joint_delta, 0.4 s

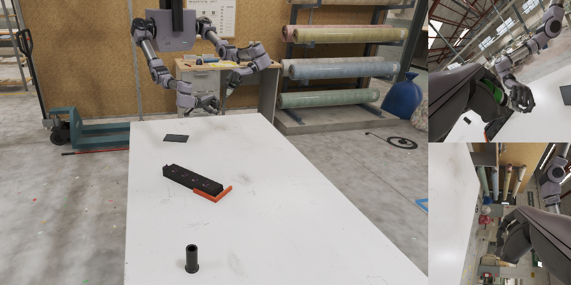R joints 43 -3 53 72 -87 -142, 643 -5 248, 55 66 -51, -65 72 24, 0, tips 16 41 108, 21 51 110, 5 45 63, -12 43 56, -28 40 51. L joints 65 -2 42 65 -102 -75, 647 50 382, -8 -45 -89, 7 89 -45, 28, tips 15 -20 124, 22 -64 125, 5 -63 124, -12 -43 56, -28 -40 51. Torso joints 563. Base. Camera 1936 -821 831, -76 46 -45, 51 86 2

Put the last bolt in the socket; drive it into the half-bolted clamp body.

R498496512497499511501t501505498i499494496m500500500r500500501l500500501 L501500499500500500485t503471491i500513495m499513494r500500500l500500500 B500500500
